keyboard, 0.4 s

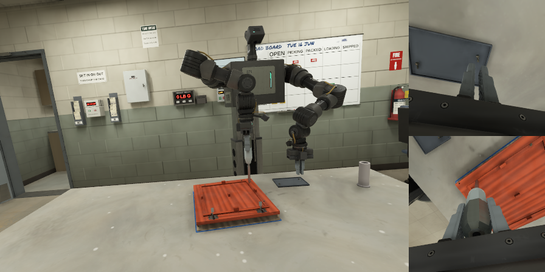R 181 211 858, 0 100 0, -27 0 -96, 34. L 449 379 921, 0 100 0, 100 0 -5, 8. Base. Camera 428, -1 16 99, 100 9 0

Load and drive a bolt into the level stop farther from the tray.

R> a1 x10
